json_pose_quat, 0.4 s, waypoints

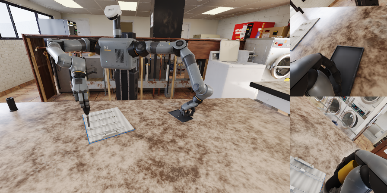R 611 65 933, 2 4 -100, 83 56 4, 27, tips 17 27 123, 26 70 124, 6 70 124, -14 42 56. L 300 612 772, -9 15 -99, -12 98 16, 0, tips 17 -37 107, 25 -54 108, 6 -44 69, -13 -41 61. Base. Camera 1150 526 1245, -90 -23 -38, -26 97 2
{"right": {"position": [0.611, 0.065, 0.933], "rotation": [0.001, -0.467, -0.884, -0.021], "gripper": 0.027, "thumb": [0.017, 0.027, 0.123], "index": [0.026, 0.070, 0.124], "middle": [0.006, 0.070, 0.124], "ring": [-0.014, 0.042, 0.056]}, "left": {"position": [0.300, 0.612, 0.772], "rotation": [0.041, 0.061, -0.994, -0.076], "gripper": 0.000, "thumb": [0.017, -0.037, 0.107], "index": [0.025, -0.054, 0.108], "middle": [0.006, -0.044, 0.069], "ring": [-0.013, -0.041, 0.061]}, "base": [0.000, 0.000, 0.000]}

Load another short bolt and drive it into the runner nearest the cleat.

{"right": {"position": [0.611, 0.065, 0.934], "rotation": [0.000, -0.467, -0.884, -0.022], "gripper": 0.011, "thumb": [0.022, 0.061, 0.109], "index": [0.026, 0.054, 0.120], "middle": [0.005, 0.054, 0.118], "ring": [-0.013, 0.042, 0.056]}, "left": {"position": [0.295, 0.601, 0.765], "rotation": [0.039, 0.066, -0.994, -0.072], "thumb": [0.017, -0.038, 0.107]}}
